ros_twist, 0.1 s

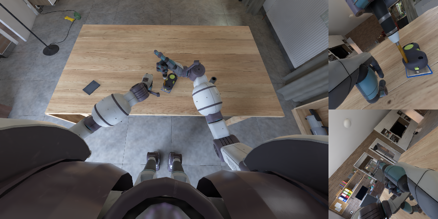R 526 83 1006, -57 82 4, 82 57 2, 0, tips 86 116 98, 32 46 78, 7 44 72. L 573 132 796, 25 0 -97, -97 0 -25, 0, tips 24 -44 133, 27 -73 135, 9 -54 93. Base. Camera 110 3 1502, 36 2 -93, 6 -100 0

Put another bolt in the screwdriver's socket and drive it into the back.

right_twist: {linear: {x: 0.000, y: 0.000, z: 0.000}, angular: {x: 0.00, y: 0.00, z: 0.00}}
right_gripper: {position: 0.000}
right_thumb: {thumb_x: 0.000, thumb_y: 0.000, thumb_z: 0.000}
right_index: {index_x: 0.000, index_y: 0.000, index_z: 0.000}
right_middle: {middle_x: 0.000, middle_y: 0.000, middle_z: 0.000}
left_twist: {linear: {x: 0.000, y: 0.000, z: 0.000}, angular: {x: 0.00, y: 0.00, z: 0.00}}
left_gripper: {position: 0.000}
left_thumb: {thumb_x: 0.000, thumb_y: 0.000, thumb_z: 0.000}
left_index: {index_x: 0.000, index_y: 0.000, index_z: 0.000}
left_middle: {middle_x: 0.000, middle_y: 0.000, middle_z: 0.000}
cmd_vel: {linear: {x: 0.000, y: 0.000}, angular: {z: 0.00}}
